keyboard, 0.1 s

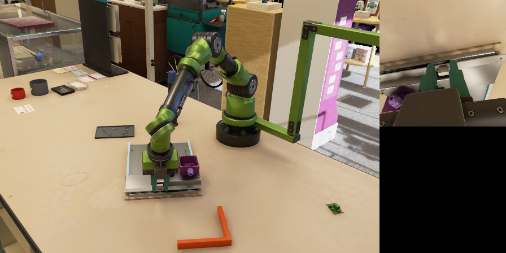R -73 614 882, -4 96 28, -99 0 -12, 24. Camera 658, 1 44 90, 100 -2 0

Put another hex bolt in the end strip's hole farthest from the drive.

> r2 s1 z8
